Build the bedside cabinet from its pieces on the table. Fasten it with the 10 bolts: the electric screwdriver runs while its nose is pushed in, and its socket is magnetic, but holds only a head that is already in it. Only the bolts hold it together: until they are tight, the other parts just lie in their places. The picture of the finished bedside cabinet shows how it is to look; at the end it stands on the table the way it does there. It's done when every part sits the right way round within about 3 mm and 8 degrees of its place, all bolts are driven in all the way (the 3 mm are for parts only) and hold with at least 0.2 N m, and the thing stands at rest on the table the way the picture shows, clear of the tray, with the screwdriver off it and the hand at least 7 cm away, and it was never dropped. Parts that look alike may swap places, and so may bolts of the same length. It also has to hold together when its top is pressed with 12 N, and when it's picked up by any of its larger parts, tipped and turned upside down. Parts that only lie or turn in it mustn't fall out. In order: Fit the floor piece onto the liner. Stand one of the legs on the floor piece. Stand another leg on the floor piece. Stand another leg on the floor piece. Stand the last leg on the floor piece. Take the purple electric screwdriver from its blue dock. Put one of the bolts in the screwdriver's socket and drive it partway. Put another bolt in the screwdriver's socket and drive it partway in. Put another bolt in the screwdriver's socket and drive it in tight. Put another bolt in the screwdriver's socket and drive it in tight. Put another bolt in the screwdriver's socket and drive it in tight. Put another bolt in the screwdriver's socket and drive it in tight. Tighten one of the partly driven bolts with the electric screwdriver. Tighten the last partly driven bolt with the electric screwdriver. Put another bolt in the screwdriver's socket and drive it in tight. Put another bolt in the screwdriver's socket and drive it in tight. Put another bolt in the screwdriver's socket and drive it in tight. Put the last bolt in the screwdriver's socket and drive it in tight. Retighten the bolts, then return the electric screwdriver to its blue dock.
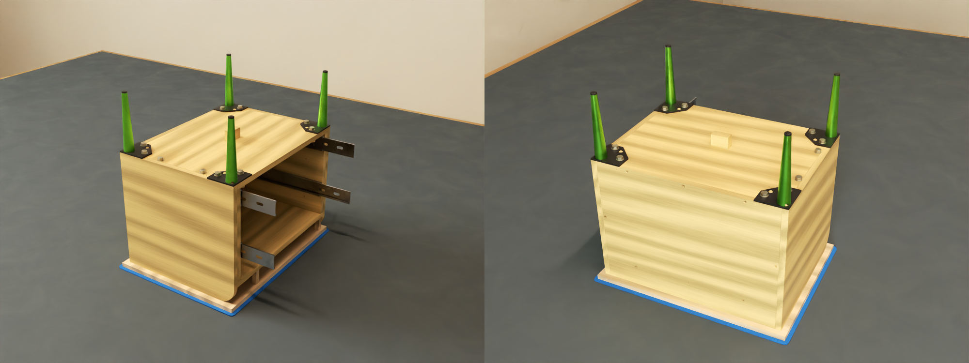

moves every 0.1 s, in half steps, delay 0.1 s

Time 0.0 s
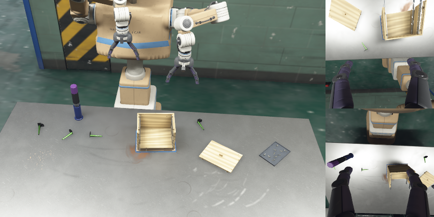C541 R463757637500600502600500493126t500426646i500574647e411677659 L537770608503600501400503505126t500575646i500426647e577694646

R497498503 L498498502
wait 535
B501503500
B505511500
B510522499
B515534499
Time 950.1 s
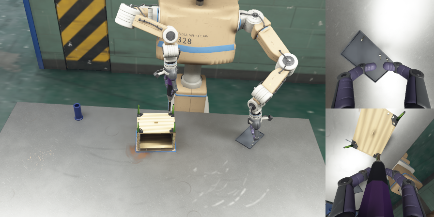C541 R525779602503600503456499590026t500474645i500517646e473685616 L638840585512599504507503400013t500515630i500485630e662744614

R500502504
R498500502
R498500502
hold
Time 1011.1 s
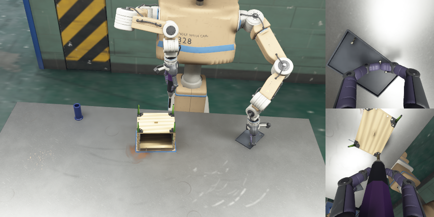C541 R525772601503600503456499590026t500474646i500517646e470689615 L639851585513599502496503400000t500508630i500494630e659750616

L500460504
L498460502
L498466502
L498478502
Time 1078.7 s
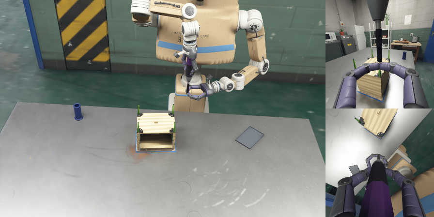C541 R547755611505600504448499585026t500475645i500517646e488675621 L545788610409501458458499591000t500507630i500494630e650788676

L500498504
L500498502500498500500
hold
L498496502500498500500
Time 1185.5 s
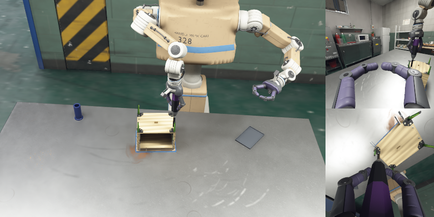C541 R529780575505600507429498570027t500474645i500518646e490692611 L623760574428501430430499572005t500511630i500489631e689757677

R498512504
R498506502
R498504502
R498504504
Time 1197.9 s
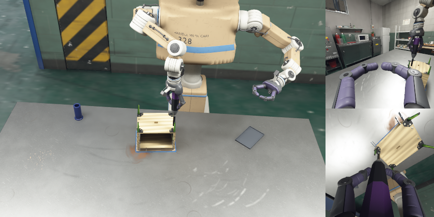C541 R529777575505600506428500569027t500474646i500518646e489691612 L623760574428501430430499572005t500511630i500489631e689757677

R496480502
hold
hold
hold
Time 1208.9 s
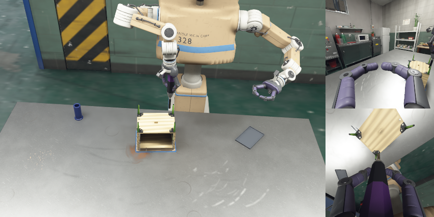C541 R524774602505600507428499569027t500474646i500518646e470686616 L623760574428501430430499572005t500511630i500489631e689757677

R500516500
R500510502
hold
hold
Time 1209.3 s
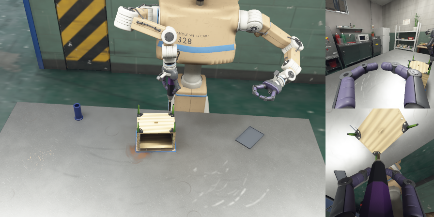C541 R525778602505600507428499569027t500474646i500518646e471689615 L623760574428501430430499572005t500511630i500489631e689757677

R496496502
hold
Re496518492
R498494502
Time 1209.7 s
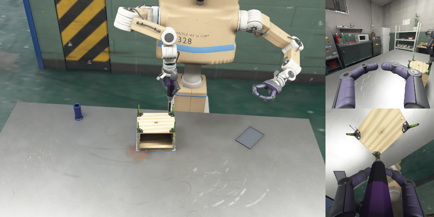C541 R524779602505600506428499569027t500474646i500518646e471689614 L623760574428501430430499572005t500511630i500489631e689757677

hold
hold
hold
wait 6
R498508502
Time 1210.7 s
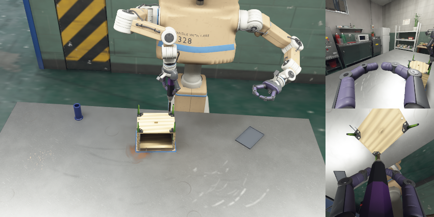C541 R525779602505600507428499569027t500474646i500518646e470691613 L623760574428501430430499572005t500511630i500489631e689757677

R498522502
R498522502
R498510502
R498502504
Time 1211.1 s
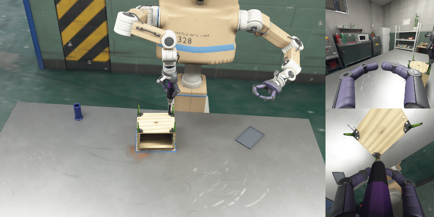C541 R525783602505600507428499569027t500474646i500518646e470694612 L623760574428501430430499572005t500511630i500489631e689757677

R498502504
R498502502
R498504502
R498506502i500462478
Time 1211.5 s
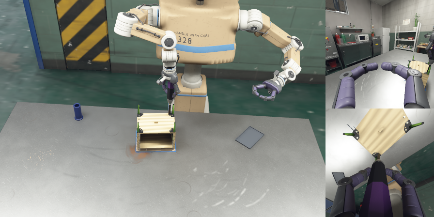C541 R525784602505600506428499569027t500474646i500518646e470694612 L623760574428501430430499572005t500511630i500489631e689757677

R498506504
R498506504i500463479
R496504506
R496498504
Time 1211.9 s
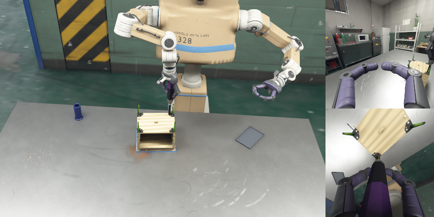C541 R525784602505600506427499569027t500474645i500518646e470695612 L623760574428501430430499572005t500511630i500489631e689757677

R498492504500502500500
R498486502i500462478
R498482502
R498480502
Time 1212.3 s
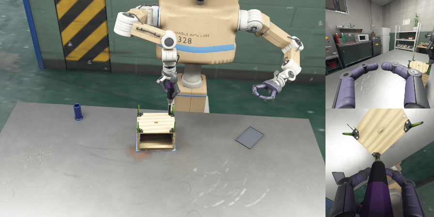C541 R525783602505600507428499569027t500474646i500518646e470694612 L623760574428501430430499572005t500511630i500489631e689757677

R498480502
R498486502
R498492502
hold
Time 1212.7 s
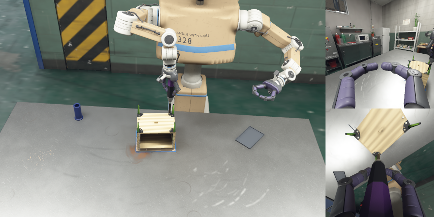C541 R525780602505600506428499569027t500474646i500518646e470693613 L623760574428501430430499572005t500511630i500489631e689757677

hold
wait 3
R498492502
R498480502
R498468502e503472512
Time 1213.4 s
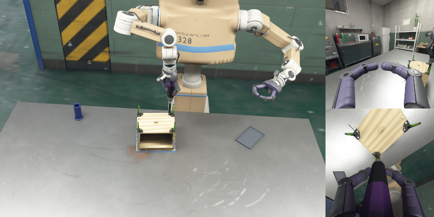C541 R525780602505600507428499569027t500474646i500518646e470693613 L623760574428501430430499572005t500511630i500489631e689757677

R496464502500500498500e503464516
R496470504
R496480502
R498490502
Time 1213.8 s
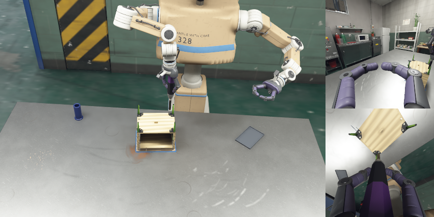C541 R525775602506600506428500569027t500474646i500518646e470687615 L623760574428501430430499572005t500511630i500489631e689757677

hold
hold
hold
hold
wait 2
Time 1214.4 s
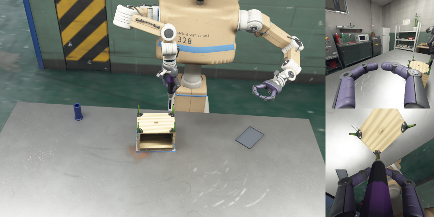C541 R525774602506600507428500569027t500474646i500518646e470687616 L623760574428501430430499572005t500511630i500489631e689757677

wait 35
R500496500
R508494492
R515494485502500500500
R517496483
R513496487
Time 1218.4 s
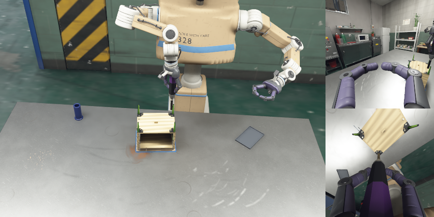C541 R527774600506600508428499569027t500474646i500518646e472687615 L623760574428501430430499572005t500511630i500489631e689757677

R506496494
hold
hold
hold
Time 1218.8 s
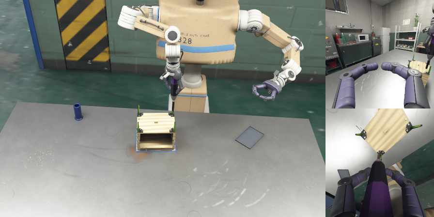C541 R528774598506600508428499569027t500474646i500518646e475687614 L623760574428501430430499572005t500511630i500489631e689757677

hold
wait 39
R498502504
R498518504
R496530502
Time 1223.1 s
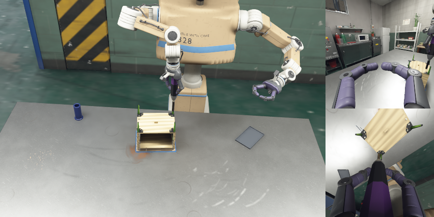C541 R529775598506600507428499569027t500474646i500518646e475688614 L623760574428501430430499572005t500511630i500489631e689757677

R496524502
R498508502
R498498504
hold
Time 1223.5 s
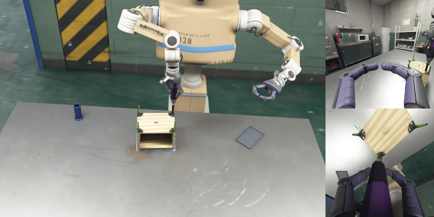C541 R528780598506600508428499569027t500474646i500518646e475691613 L623760574428501430430499572005t500511630i500489631e689757677

hold
hold
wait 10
R498500502
R496508502
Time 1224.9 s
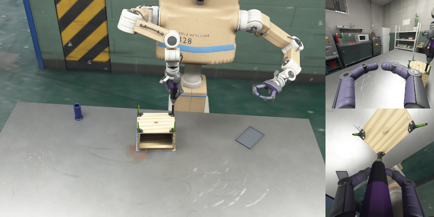C541 R528780598506600508428499569027t500474646i500518646e475691613 L623760574428501430430499572005t500511630i500489631e689757677

R496512504
R498510504
R498504502
R498502502
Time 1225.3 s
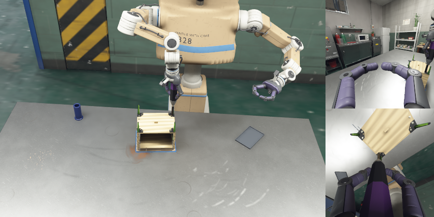C541 R528783598506600508428499569027t500474646i500518646e475692612 L623760574428501430430499572005t500511630i500489631e689757677

R498504502
R498508502
R498508502
R498508502
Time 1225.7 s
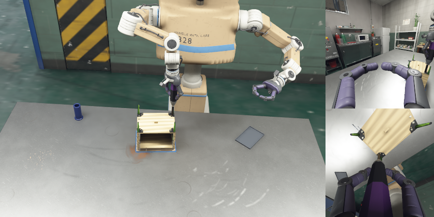C541 R528784598506600507428499569027t500474645i500518646e475693612 L623760574428501430430499572005t500511630i500489631e689757677

R498508504
hold
R496502504
R498494504i500463478
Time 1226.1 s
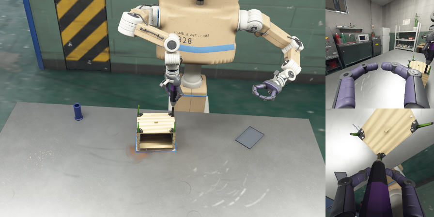C541 R528784598506600507428499569027t500474645i500518646e475694611 L623760574428501430430499572005t500511630i500489631e689757677

R498488504
R498482502i500462478
R498480502
R498478502
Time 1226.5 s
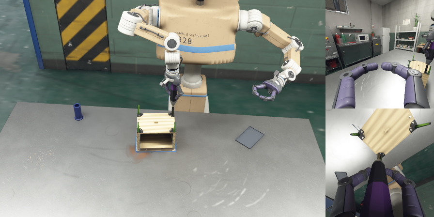C541 R528782598506600508428499569027t500474646i500518646e475693612 L623760574428501430430499572005t500511630i500489631e689757677

R498486502
R498492502
hold
hold
hold
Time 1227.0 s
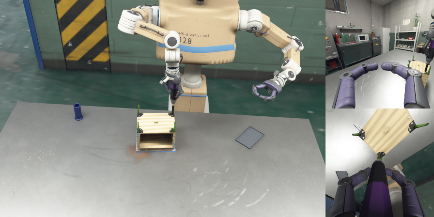C541 R528781598506600508428499569027t500474646i500518646e475691612 L623760574428501430430499572005t500511630i500489631e689757677

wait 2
R498494502
R498486502
R498472504
R498464504
R498464504
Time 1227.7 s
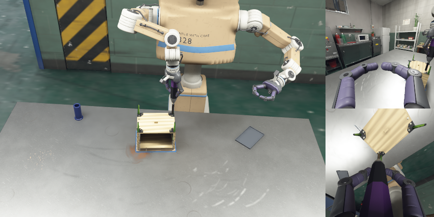C541 R528778598506600507428499569027t500474646i500518646e475690613 L623760574428501430430499572005t500511630i500489631e689757677

R498476504
R498486502
hold
hold
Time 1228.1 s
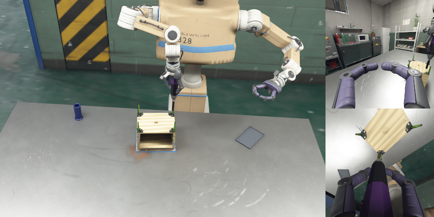C541 R529774598506600507428499569027t500474646i500518646e475688614 L623760574428501430430499572005t500511630i500489631e689757677

hold
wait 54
R482494501
R462494498
R440496493
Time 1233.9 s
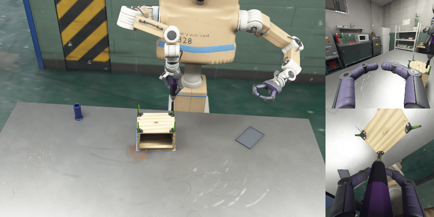C541 R527774598506600507428499570027t500474646i500518646e474688614 L623760574428501430430499572005t500511630i500489631e689757677

R424498491
R417498489
R413496488e447490526
R417494487e453484530
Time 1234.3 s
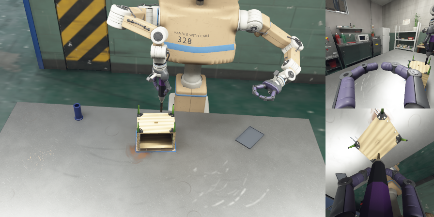C541 R512774595506600508428499569027t500474646i500518646e463688617 L623760574428501430430499572005t500511630i500489631e689757677

R415494490498500500500
R416496492
R416496492
R428496491
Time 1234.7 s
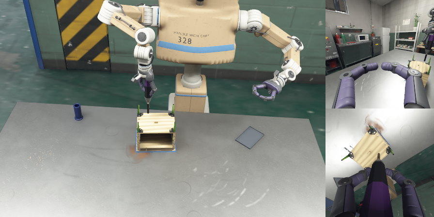C541 R495774593506600507428500569027t500474646i500518646e453687623 L623760574428501430430499572005t500511630i500489631e689757677

R444496494500500500500
R466496499
hold
hold
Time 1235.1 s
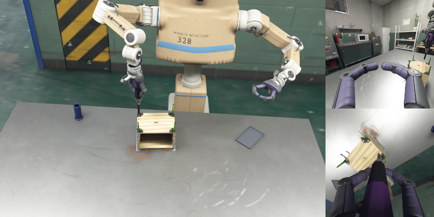C541 R485774591507600507428500569027t500474646i500518646e447688627 L623760574428501430430499572005t500511630i500489631e689757677

hold
hold
hold
hold
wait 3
